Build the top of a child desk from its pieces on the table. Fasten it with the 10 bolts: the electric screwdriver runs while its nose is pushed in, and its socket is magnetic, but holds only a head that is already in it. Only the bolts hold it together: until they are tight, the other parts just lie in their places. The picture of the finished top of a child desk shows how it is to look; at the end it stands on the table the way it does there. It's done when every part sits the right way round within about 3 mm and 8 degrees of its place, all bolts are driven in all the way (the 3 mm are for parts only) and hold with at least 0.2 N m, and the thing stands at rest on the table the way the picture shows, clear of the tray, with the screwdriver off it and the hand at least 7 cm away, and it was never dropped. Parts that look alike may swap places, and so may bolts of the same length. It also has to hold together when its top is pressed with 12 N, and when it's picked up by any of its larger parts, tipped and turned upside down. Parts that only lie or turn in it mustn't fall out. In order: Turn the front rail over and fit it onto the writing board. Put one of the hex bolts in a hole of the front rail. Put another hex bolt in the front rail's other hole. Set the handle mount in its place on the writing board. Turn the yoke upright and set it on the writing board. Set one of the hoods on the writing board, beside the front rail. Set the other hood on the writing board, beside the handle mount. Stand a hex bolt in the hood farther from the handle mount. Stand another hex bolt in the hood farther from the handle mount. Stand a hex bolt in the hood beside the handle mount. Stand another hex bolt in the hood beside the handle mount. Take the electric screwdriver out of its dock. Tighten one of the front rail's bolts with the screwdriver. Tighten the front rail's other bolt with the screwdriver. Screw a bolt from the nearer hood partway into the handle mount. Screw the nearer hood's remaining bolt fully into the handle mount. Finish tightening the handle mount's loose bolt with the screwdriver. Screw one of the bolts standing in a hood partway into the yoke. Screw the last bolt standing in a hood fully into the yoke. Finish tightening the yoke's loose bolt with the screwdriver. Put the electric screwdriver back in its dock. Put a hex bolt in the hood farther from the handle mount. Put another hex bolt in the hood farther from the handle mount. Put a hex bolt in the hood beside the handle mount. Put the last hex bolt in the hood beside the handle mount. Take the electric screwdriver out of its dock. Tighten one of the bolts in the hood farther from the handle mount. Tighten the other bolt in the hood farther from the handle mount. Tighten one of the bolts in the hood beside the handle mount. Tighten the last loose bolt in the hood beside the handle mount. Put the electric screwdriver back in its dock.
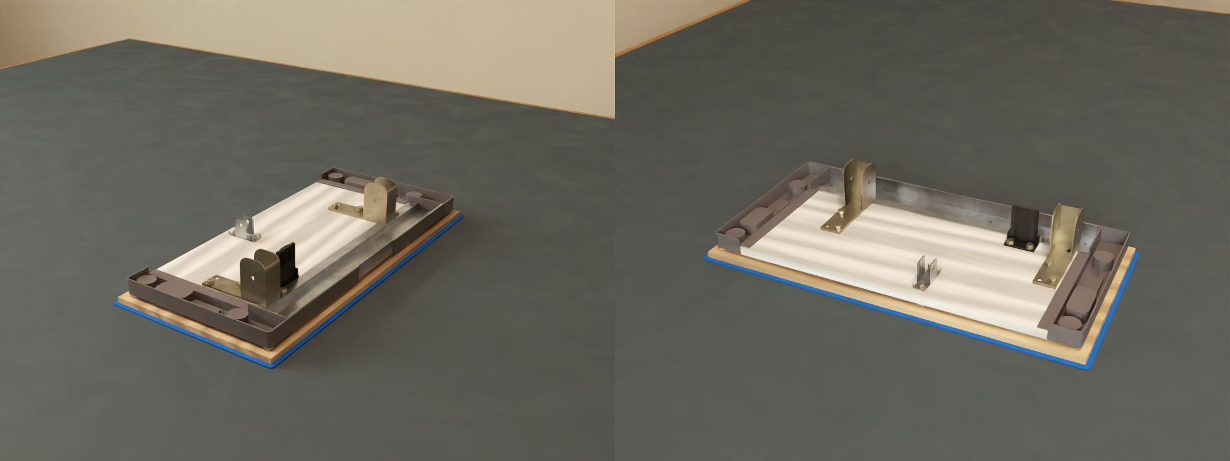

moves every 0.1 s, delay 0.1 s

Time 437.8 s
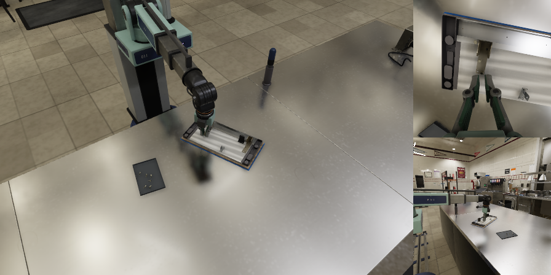C548 R498710446499599511595504468011e487652462

hold
hold
hold
hold
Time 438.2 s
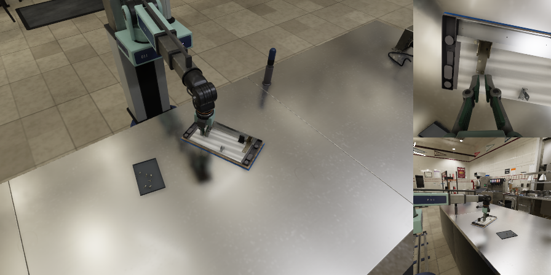C548 R498710446499599511595504468011e487652462

hold
hold
hold
hold
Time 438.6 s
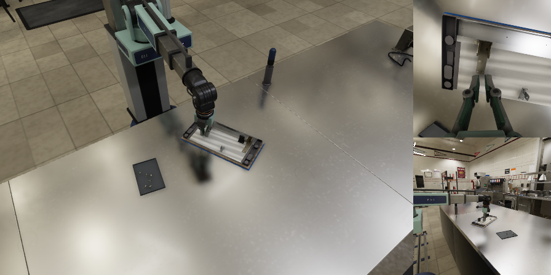C548 R498710446499599511595504468011e487652462

hold
hold
hold
hold
